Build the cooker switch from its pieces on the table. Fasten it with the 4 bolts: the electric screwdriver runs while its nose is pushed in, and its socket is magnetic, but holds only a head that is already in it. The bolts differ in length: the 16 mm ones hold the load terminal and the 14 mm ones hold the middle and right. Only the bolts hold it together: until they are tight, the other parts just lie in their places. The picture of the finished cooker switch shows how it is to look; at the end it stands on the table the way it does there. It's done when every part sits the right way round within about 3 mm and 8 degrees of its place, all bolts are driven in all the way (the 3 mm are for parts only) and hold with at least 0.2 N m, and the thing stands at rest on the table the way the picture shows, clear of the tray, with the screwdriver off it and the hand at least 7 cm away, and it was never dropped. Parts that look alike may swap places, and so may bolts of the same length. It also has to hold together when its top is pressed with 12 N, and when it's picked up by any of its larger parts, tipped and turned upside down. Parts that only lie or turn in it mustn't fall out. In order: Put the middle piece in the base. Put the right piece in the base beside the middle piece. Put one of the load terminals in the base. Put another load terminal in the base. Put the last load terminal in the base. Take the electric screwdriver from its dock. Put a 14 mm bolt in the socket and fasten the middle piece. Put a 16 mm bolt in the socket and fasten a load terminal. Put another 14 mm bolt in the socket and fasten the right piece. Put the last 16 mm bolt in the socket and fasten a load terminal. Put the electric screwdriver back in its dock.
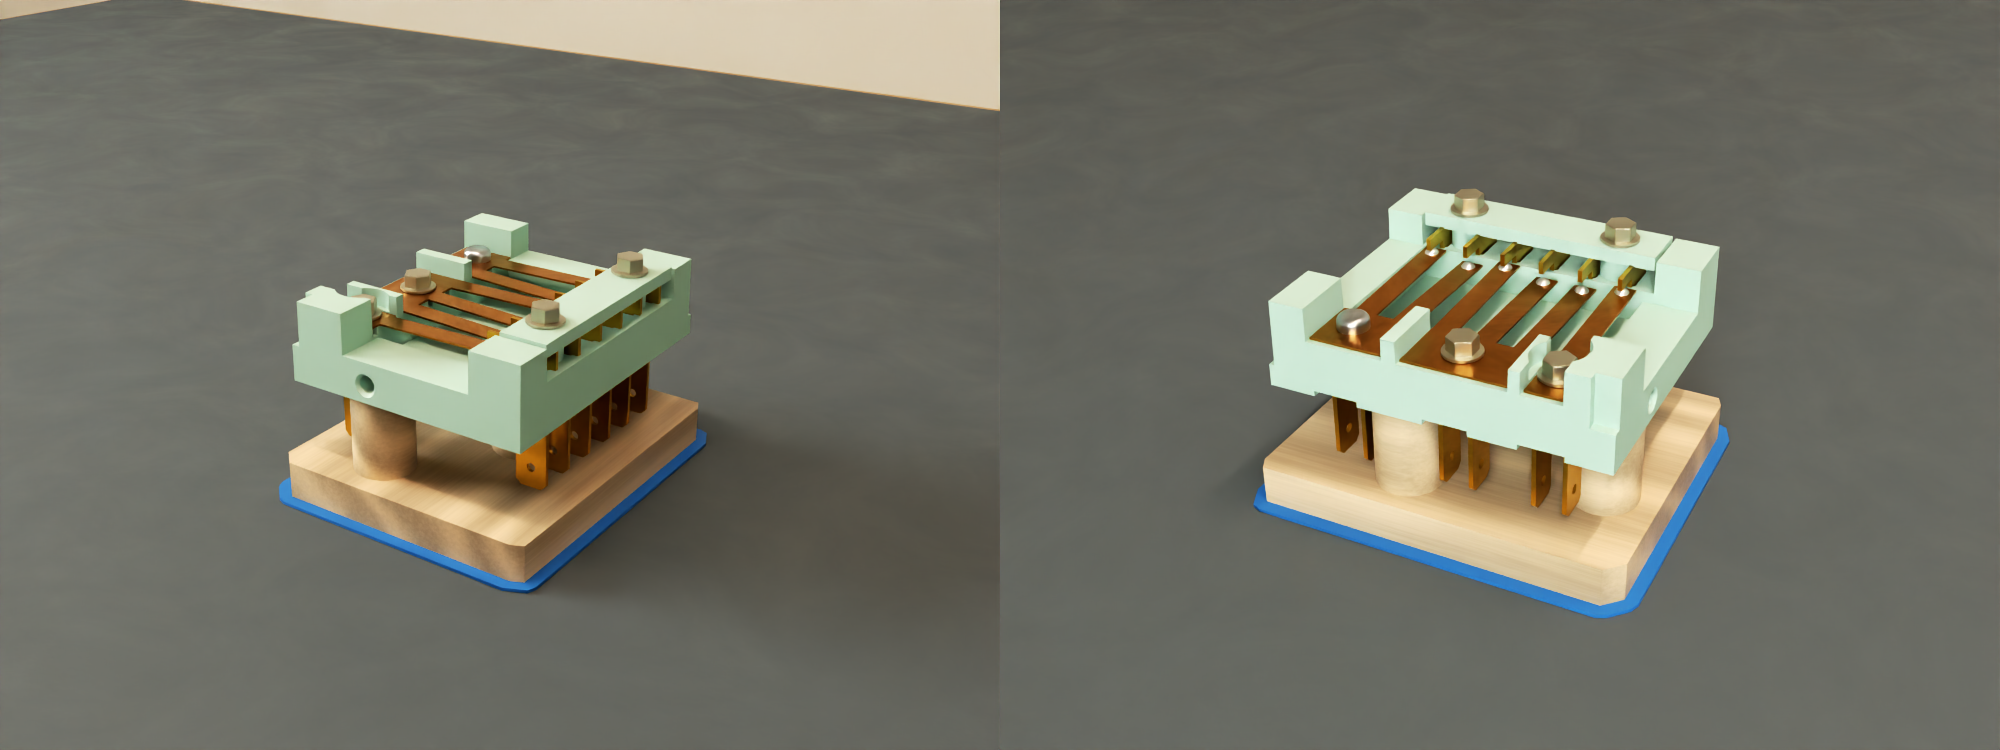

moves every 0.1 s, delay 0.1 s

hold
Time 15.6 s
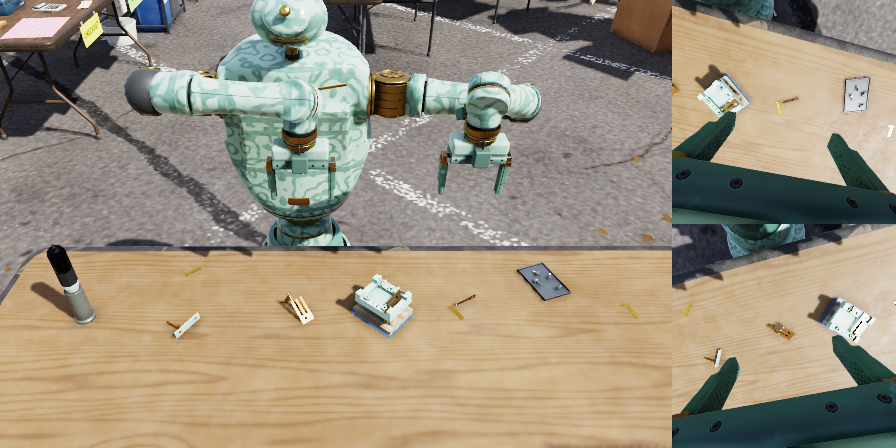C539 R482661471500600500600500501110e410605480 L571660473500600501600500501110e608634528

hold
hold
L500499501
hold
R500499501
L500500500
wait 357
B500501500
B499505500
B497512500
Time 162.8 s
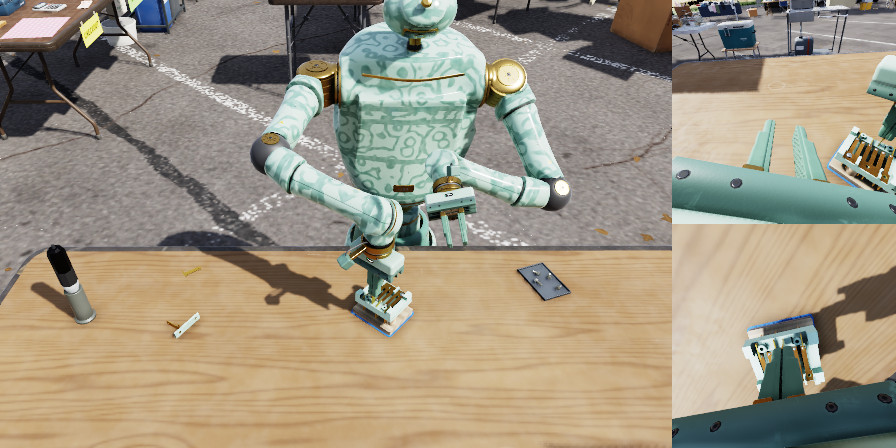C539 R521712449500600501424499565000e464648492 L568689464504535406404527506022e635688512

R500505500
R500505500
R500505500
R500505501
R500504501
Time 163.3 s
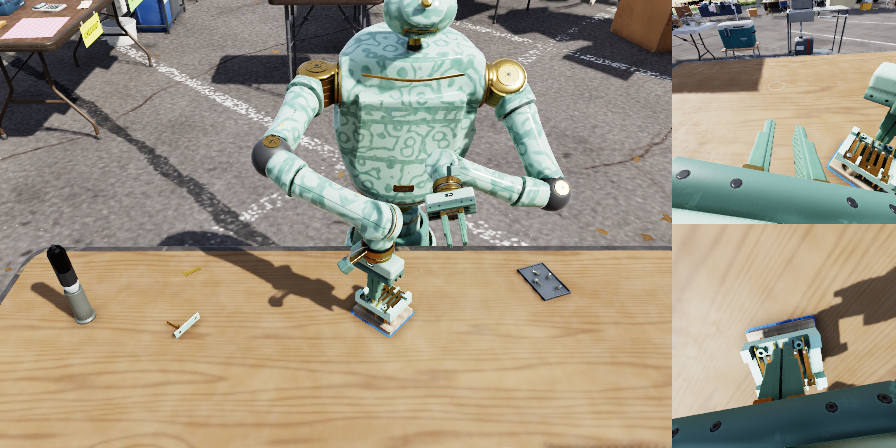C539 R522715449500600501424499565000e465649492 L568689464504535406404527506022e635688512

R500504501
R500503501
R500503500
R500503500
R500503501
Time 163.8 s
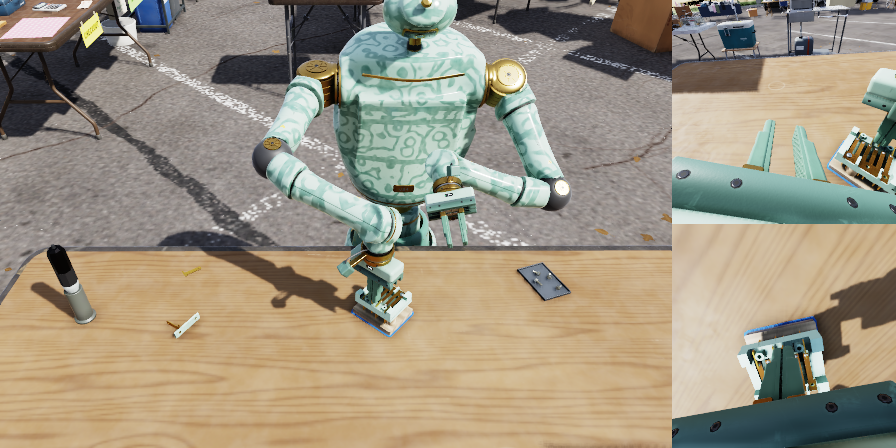C539 R521717449500600501424499565000e465651492 L568689464504535406404527506022e635688512

hold
hold
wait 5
R500499500500500500514
R500499500500500500507
hold
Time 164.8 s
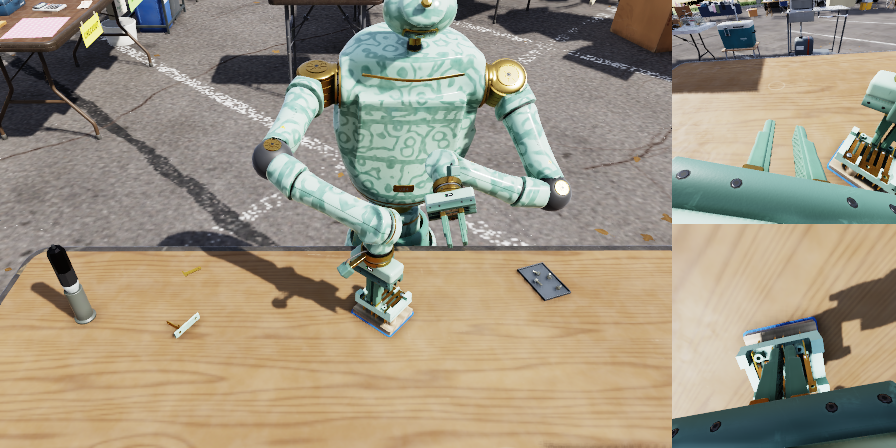C539 R521717449500600501424499565012e465651492 L568689464504535406404527506022e635688512

hold
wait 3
R500498501
R500495501
R500488501
R500480501
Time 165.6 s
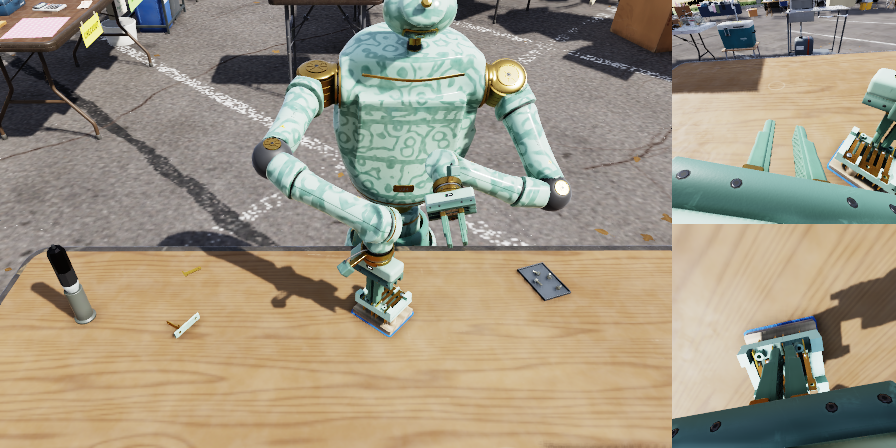C539 R521715449500600501424499565005e465650492 L568689464504535406404527506022e635688512

R501471501
R501466501
R501468500
R500476500
R500486500
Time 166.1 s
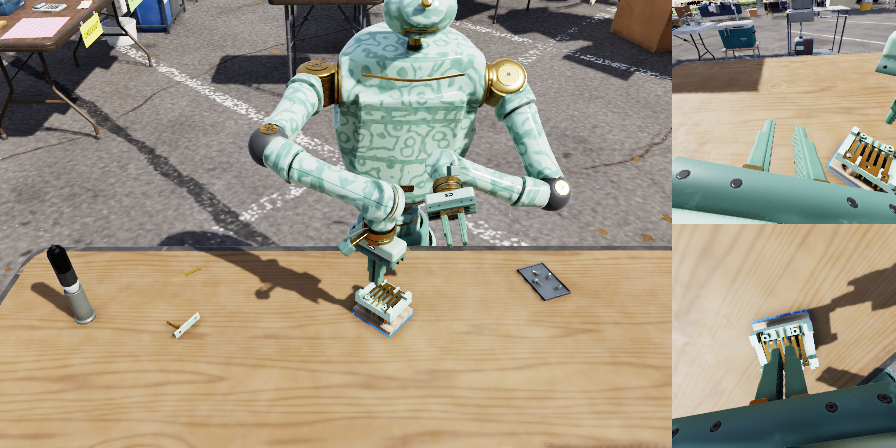C539 R522700449500600501424499565005e464641492 L568689464504535406404527506022e635688512

hold
hold
hold
hold
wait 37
B500497500
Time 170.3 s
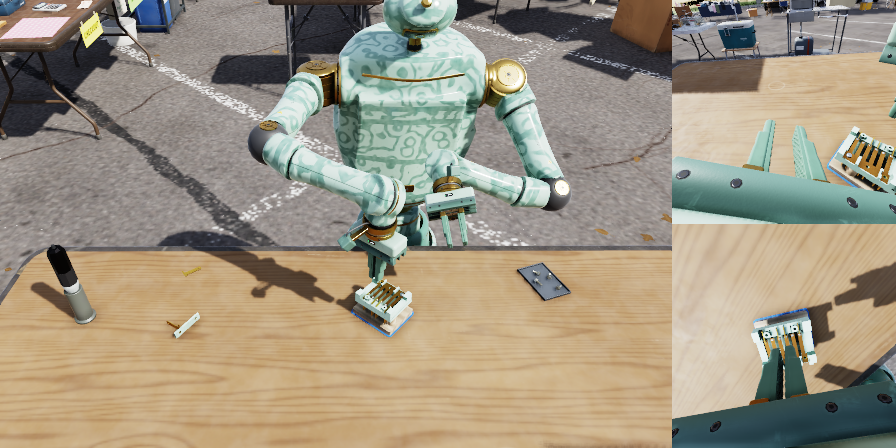C539 R522699449500600501424499565005e464640492 L568689464504535406404527506022e635688512

B500489500
B500478500
B500466500
B501456501
B501448501
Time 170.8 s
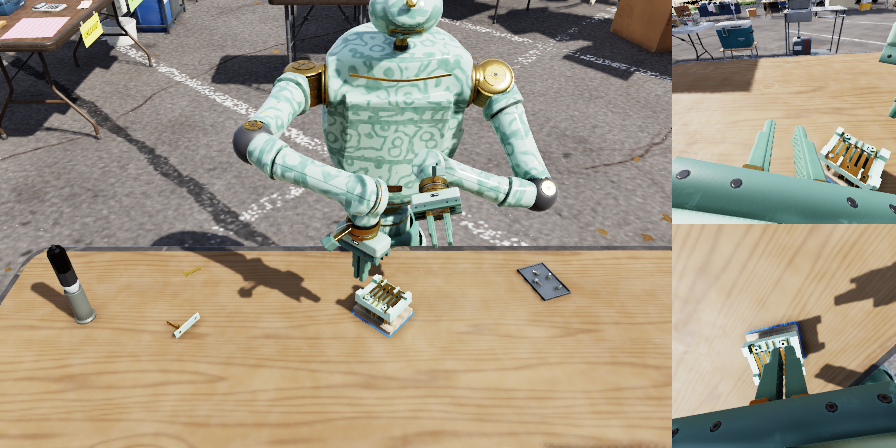C539 R508699449500600501424499565005e450640491 L554689463504535406404527506022e621688512

B500444501
B500442501
B501441500
B501445500
B500451501
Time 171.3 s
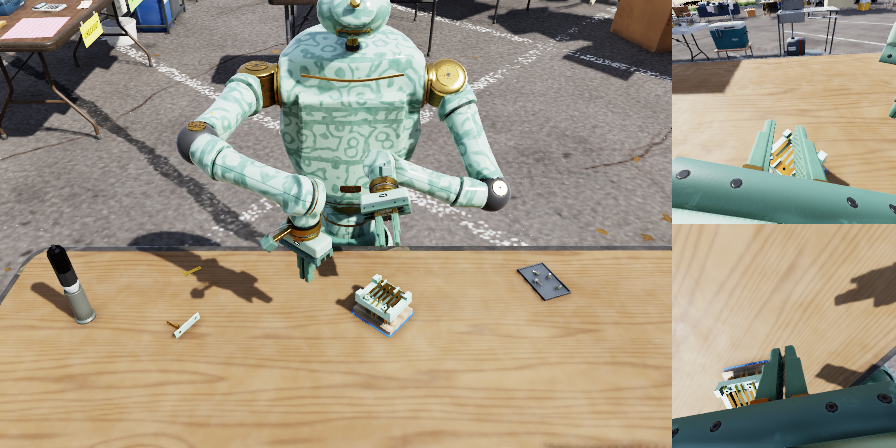C539 R478699448500600501424499565005e420640490 L524689462504535406404527506022e592688512

B500459501
B500469500
B500480500
R502499500
hold
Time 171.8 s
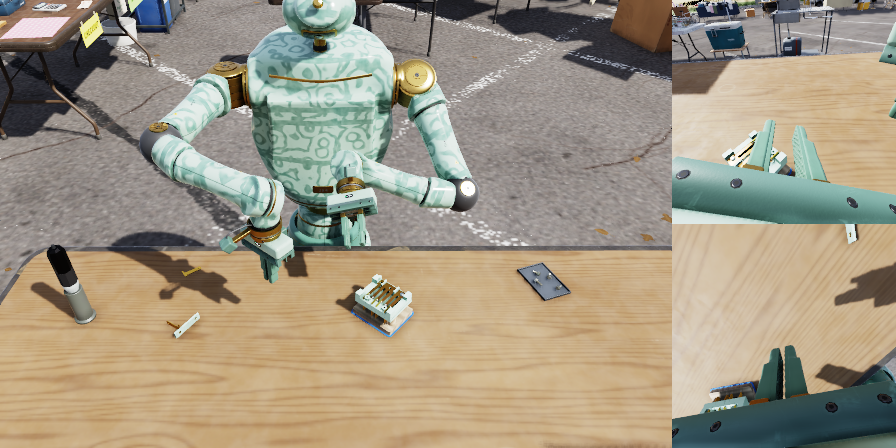C539 R464699447500600501424500564005e406640490 L510689462504535406404527506022e577688512

hold
hold
hold
hold
hold
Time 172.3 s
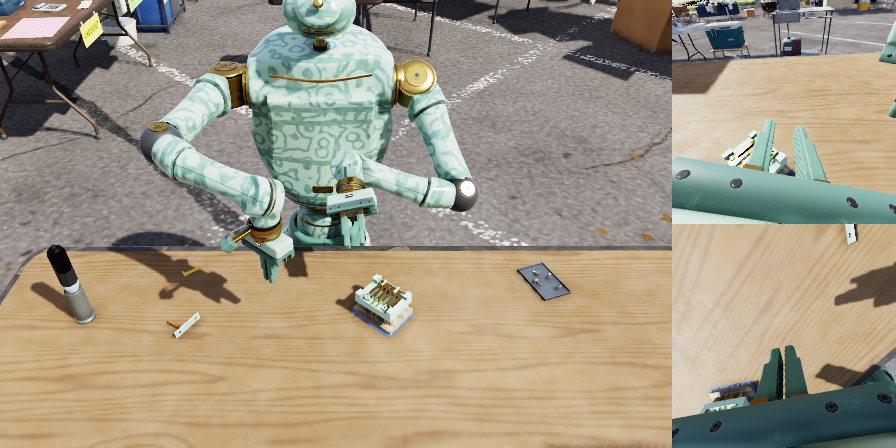C539 R465699447500600501424499564005e406640490 L510689462504535406404527506022e578688512

hold
hold
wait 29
R498500502500500500505
R492502507500501500500
R483506513500502500503
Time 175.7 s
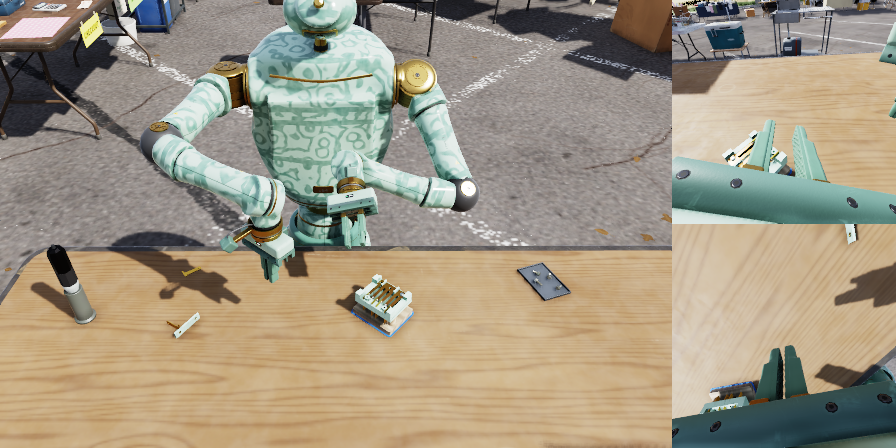C539 R464699448500600501424499564009e405640491 L511689462504535406404527506022e578688512

R473510522500503500500
R466512529500504500504
R464513532500505500500
R464514533501505500504
R464515534501505500500
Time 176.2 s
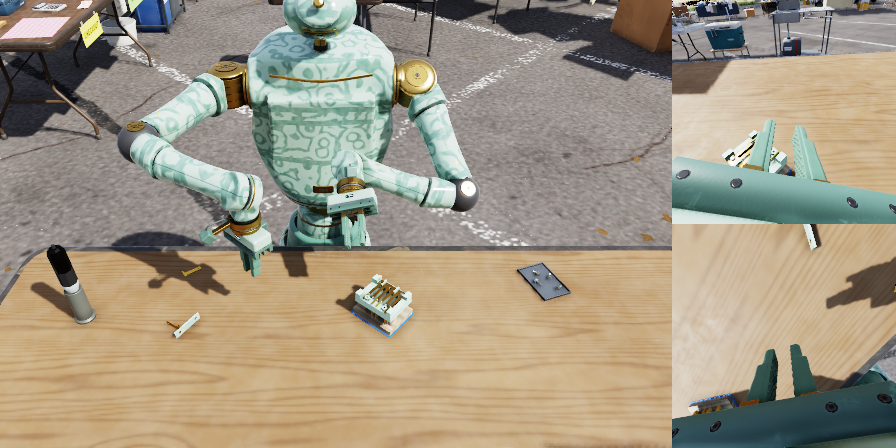C539 R449705461500600500428500570021e385644501 L510689462504535406404527506022e578688512

R463516534501505500504
R462516533500505501500
R461516533501505501500
R461515532501505500500
R461514530501505500500
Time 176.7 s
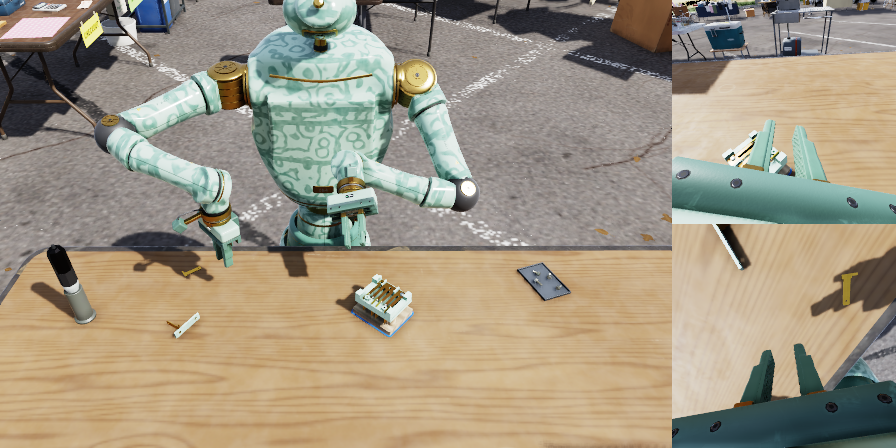C539 R429714478500600501435500576025e367648519 L510689462504535406404527506022e578688512

R463513530500505500500
R468511528500504501500
R477508520500503501500
R485505511
R493502505501501500500
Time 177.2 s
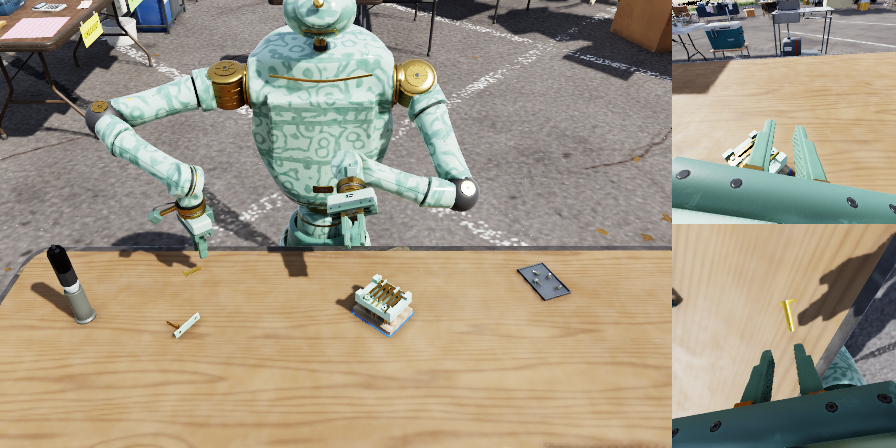C539 R412719491500600500441500580025e357647536 L510689463504535406404527506022e578688512

hold
hold
hold
hold
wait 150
R500500500500500500496
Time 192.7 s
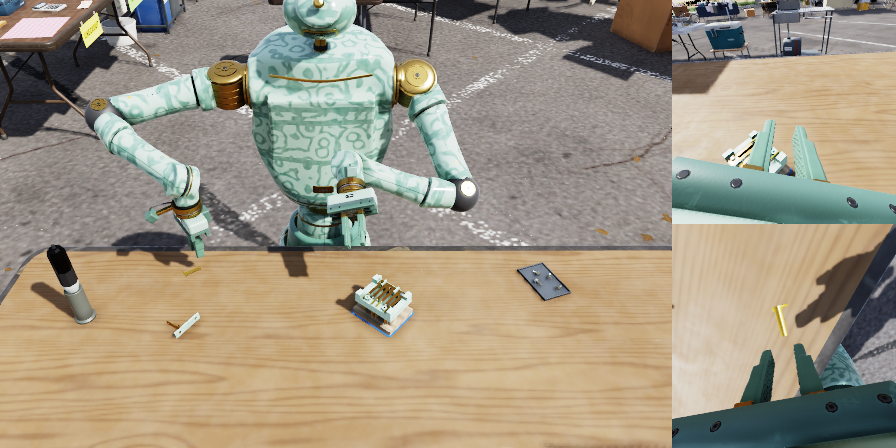C539 R411720492500600501441499581025e357647536 L510689462504535406404527506022e578688512

R499503499
R498508498
R496516497500501500500
R494522497500502500500
R494523497499502500500
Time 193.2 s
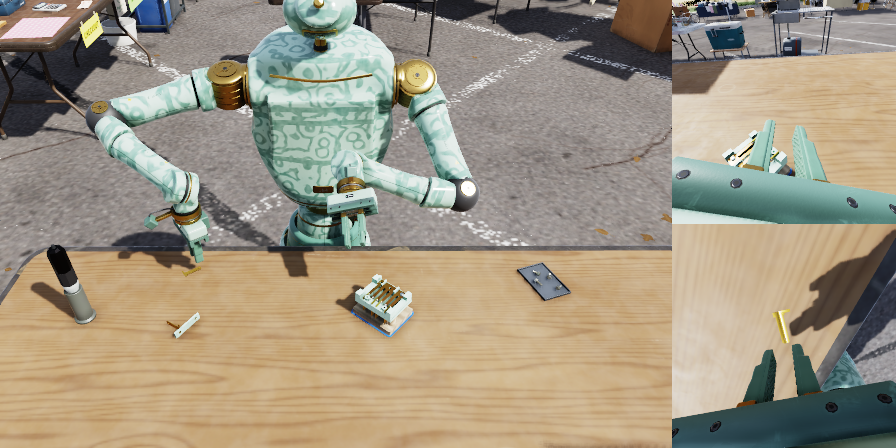C539 R410726490500600501442499581021e358649535 L510689462504535406404527506022e578688512

R496519497499501500503
R498513498
R499507499500500500496
R499504499
R499503500
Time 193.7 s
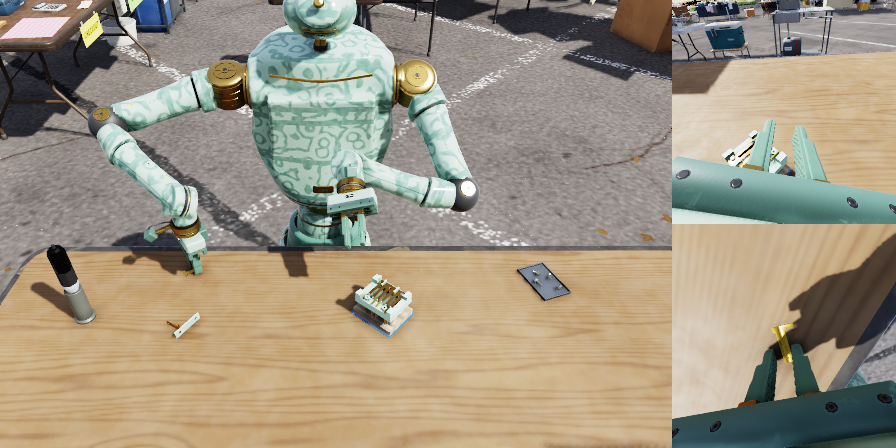C539 R408733489500600501443499582019e359652534 L510689462504535406404527506022e578688512

R500502501
R500502501
hold
hold
hold
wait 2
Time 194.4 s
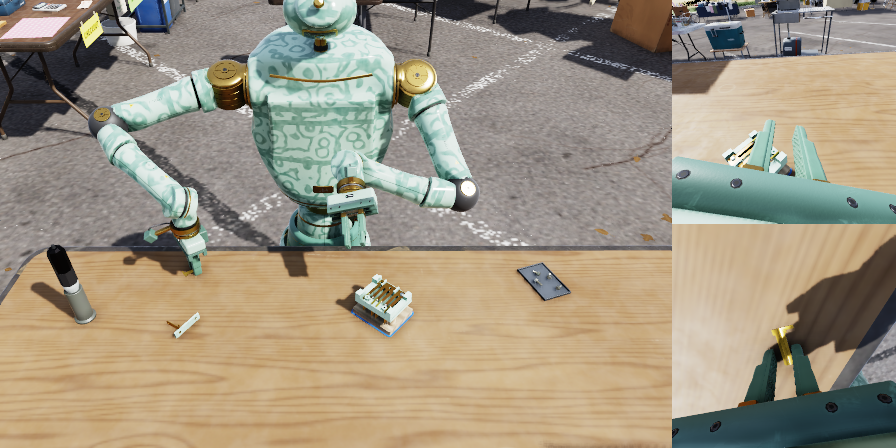C539 R408733489500600501443500582019e359652534 L510689462504535406404527506022e578688512

hold
hold
R500501501500500500481
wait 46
R500500500 L499499500500500500503
R500496501 L497499501500502498500
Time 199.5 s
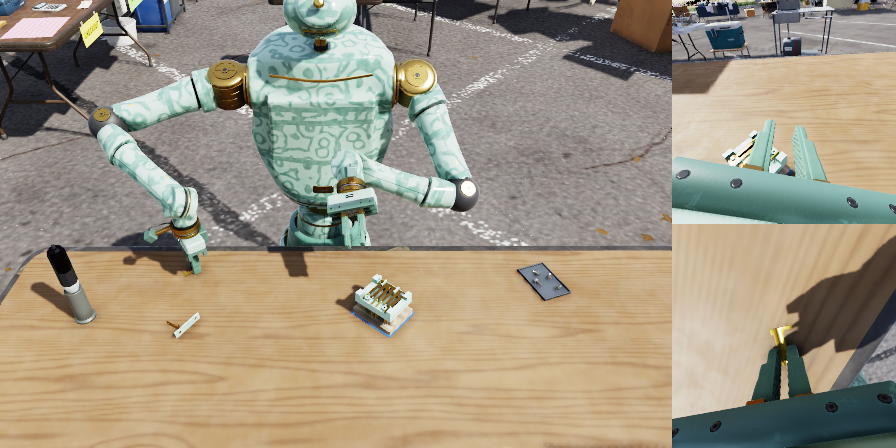C539 R408733489500600500443500582009e358652535 L510689462504535406404527506022e578688512

R500490501 L495499501501504495495
R500482501 L493500501501507493500
R502477500501497500500 L490500502502509490500
R505477497502490499500 L487499503502512487500
R509479494502482498500e503491490 L484499504502515484500
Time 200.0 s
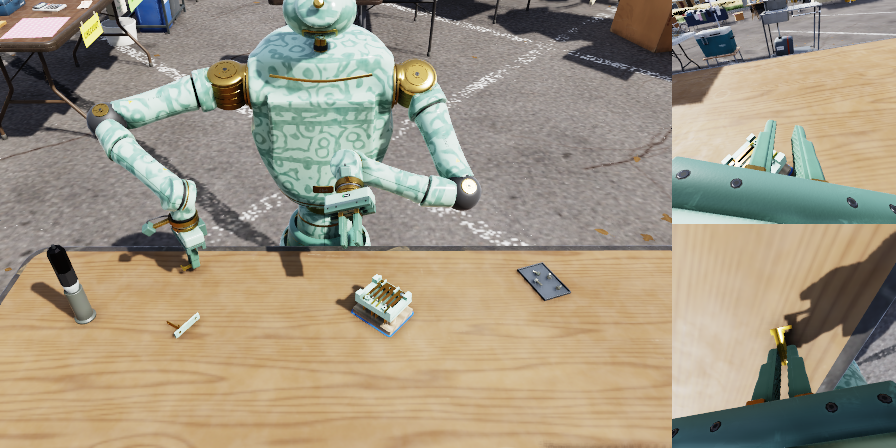C539 R409726489500600501440499580009e358649535 L507689463498536407409538517020e578683508

R515484490503472497500 L483499505501516483500
R520488488504465497500 L482498505501516483497
R522489486503461496500 L481497505500517483500
R522490486503460494500 L482498505499517483497
R521490486503460493500 L482498506499518483500
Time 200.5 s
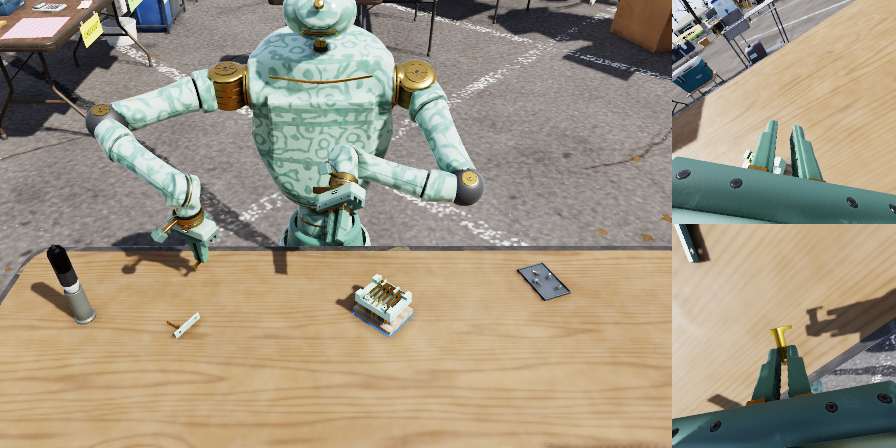C539 R418718483504600508406501534009e363647524 L497688465483540410434563541016e576672500

R520490486502460493500 L481498505499518484500
R520490486501460492500 L481498505498518484500e497471489
R520489486501459491500 L481498506497518484500
R520489486501460491500 L481497506496518484500
R521489486500460490500 L480498506495518485503
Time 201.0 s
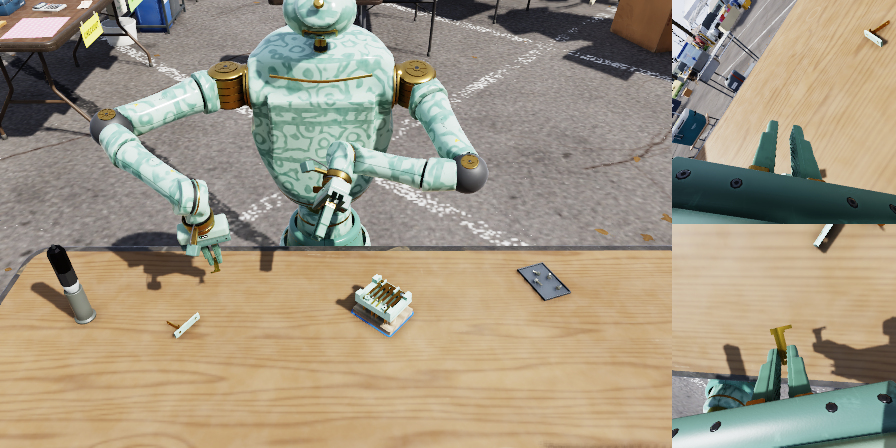C539 R429713476509598517409515462009e372644512 L487687468467544416472580553016e574658495

R521489486500460489500 L480498506495518485500
R521488486500461488500 L481499506494518486495
R522489487499461488500 L482500505494517487500
R523490486498461487500 L483501502495515489500
R522490486498461486500 L486501499496511492500
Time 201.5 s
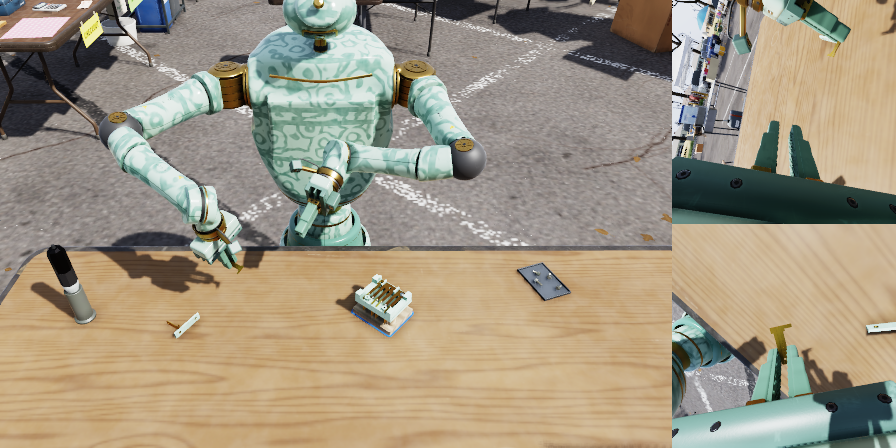C539 R440707468514596525462528412009e382641503 L477687470454546424511588547013e570648492

R521490486498461486500 L488502496497508494500
R521490487498462485500 L490504493498505496500
R521489487497462485500 L491506491499503498500
R521489487497463484500 L492506490
R520490487497463483500 L493506490
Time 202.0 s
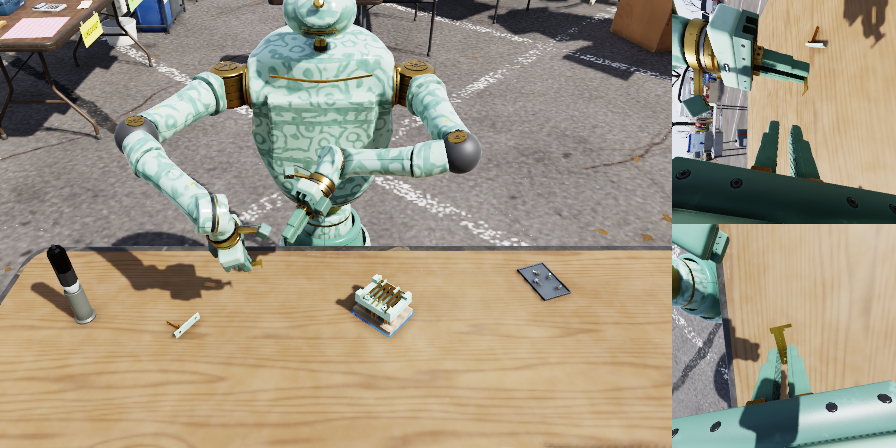C539 R451702461519593533535525410009e395639495 L471689466449547427523588541013e566645491

R519491487496465483500 L494506492
R518491486496468484500 L495505494
R514492489497476488500 L497502496
R509495493498484492500 L499501498
R504498498498493496500
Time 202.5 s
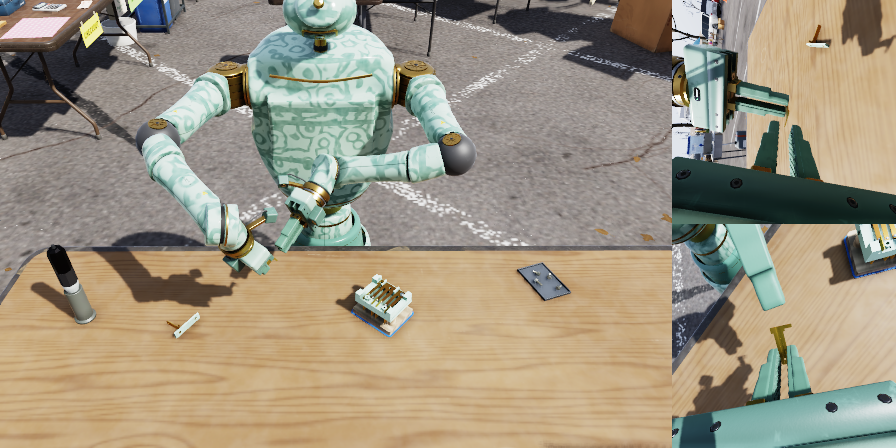C539 R460698454523589540581505442009e407638490 L469692463449547428523588541013e564646490

R501499500
R500499501500500500500
R500499500
R500500500
hold
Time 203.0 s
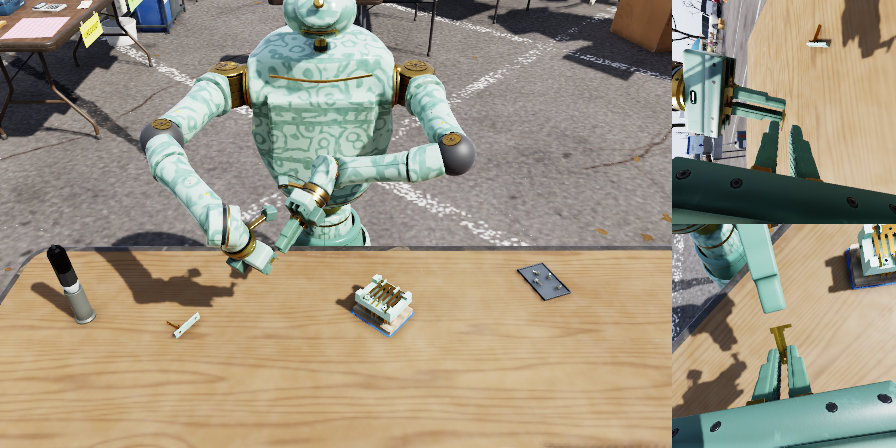C539 R461697453524588540583503445009e407638490 L468692463449547428523588541013e564646490

hold
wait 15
L499500500500500500497
L498500499
L496501498500500500497
L495502496
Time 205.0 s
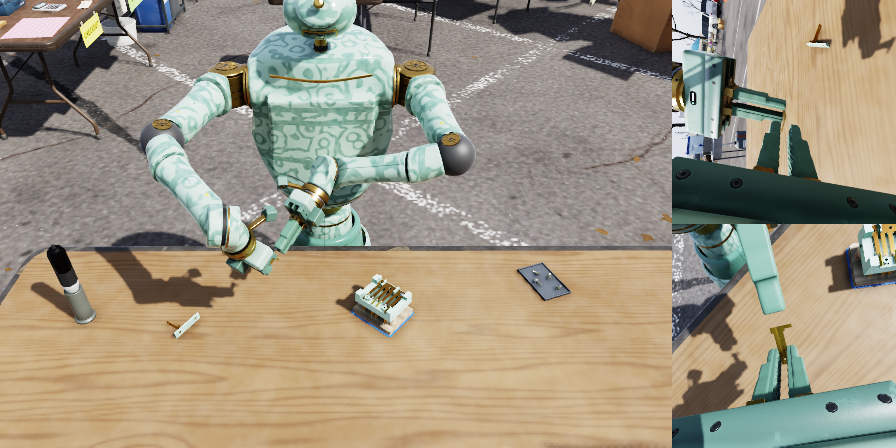C539 R461697453524588540583503445009e407638490 L468692462449547428523588541008e563646490

L495503495
L497502496
L498501497
L498501497
L498501498
